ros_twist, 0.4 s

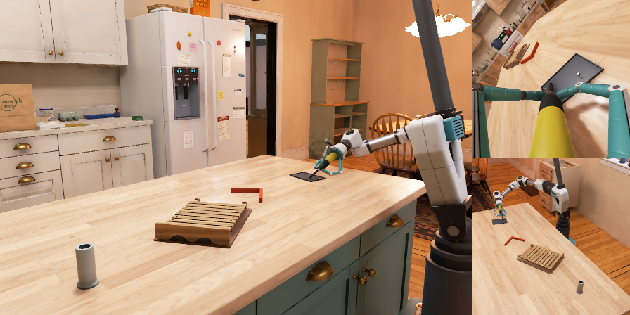R 633 -224 32, 18 87 -45, 14 -48 -87, 20, tips 0 -17 166, 15 7 166, -13 7 166. Base. Camera -206 1283 446, 66 -73 -20, -74 -67 -1

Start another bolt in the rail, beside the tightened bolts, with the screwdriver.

twist: {linear: {x: 0.001, y: 0.013, z: 0.001}, angular: {x: 0.00, y: 0.00, z: 0.00}}
gripper: {position: 0.005}
thumb: {thumb_x: 0.000, thumb_y: 0.000, thumb_z: 0.000}
index: {index_x: 0.000, index_y: 0.000, index_z: 0.000}
middle: {middle_x: 0.000, middle_y: 0.000, middle_z: 0.000}
cmd_vel: {linear: {x: 0.000, y: 0.000}, angular: {z: 0.000}}
